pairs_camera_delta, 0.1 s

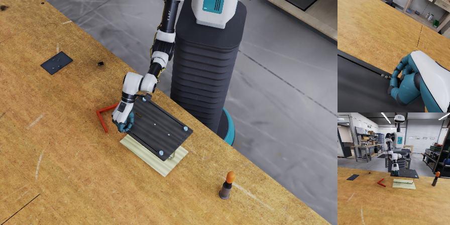R -179 77 1812, 14 72 68, -64 59 -49, 0, tips 18 40 106, 19 52 108, 7 44 68, -10 41 61, -21 40 55. Base. Camera 1703, 5 -58 -81

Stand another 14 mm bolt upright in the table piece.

position x=-1 y=+1 z=+1 thumb thumb_x=+0 thumb_y=+1 thumb_z=-1 index index_x=+0 index_y=-2 index_z=-1 middle middle_x=+0 middle_y=+0 middle_z=+0 ring ring_x=+0 ring_y=+0 ring_z=+0 little little_x=+0 little_y=+0 little_z=+0 | base forward=+0 left=+0 turn_left=+0.0
